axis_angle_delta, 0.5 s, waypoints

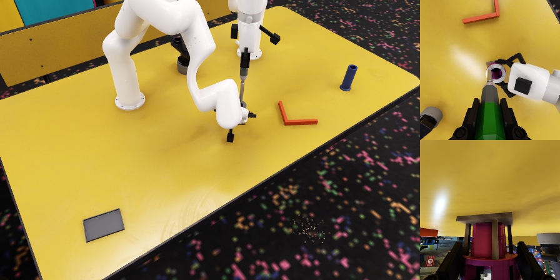R 417 -37 811, -53 59 -60, -74 -67 0, 71. L 399 -1 1031, 1 0 -100, 74 -67 1, 28. Camera 1148 -681 1674, -56 40 -73, 57 82 1

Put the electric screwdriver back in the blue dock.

right position: 0.0 0.0 0.0; rotation: -0.94 0.07 -0.33 0.1; gripper: 6.2
left position: 3.4 -1.2 -0.1; rotation: 0.00 0.02 -1.00 11.7; gripper: 0.0
